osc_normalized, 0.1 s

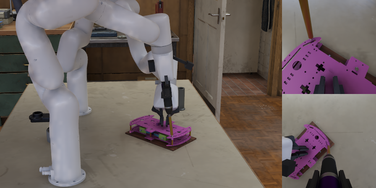R 424 -146 249, 13 7 -99, -3 -100 -8, 31. L 437 -22 78, -13 -55 -82, -97 24 0, 12. Camera 208 -1636 709, 8 95 -30, 100 -8 0

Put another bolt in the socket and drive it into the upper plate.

[0.011, 0.002, 0.001, 0.000, 0.000, 0.000, 0.57, 0.000, 0.000, 0.000, 0.000, 0.000, 0.000, 0.73]
